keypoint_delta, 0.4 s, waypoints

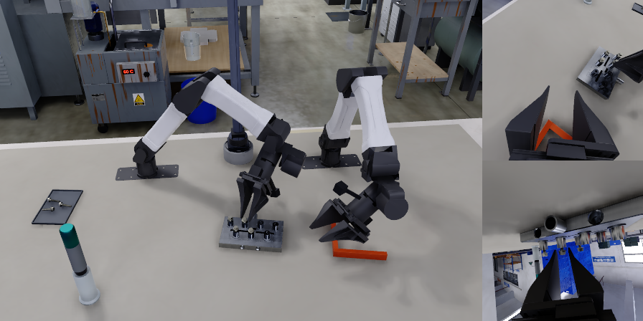R 4 800 867, -43 51 -74, 87 4 -49, 21. L 178 757 762, -72 64 -27, -34 1 94, 45. Camera 847, -1 58 81, 100 1 0

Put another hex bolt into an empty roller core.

R503488498500503501500503501 L500500500500501500500501500
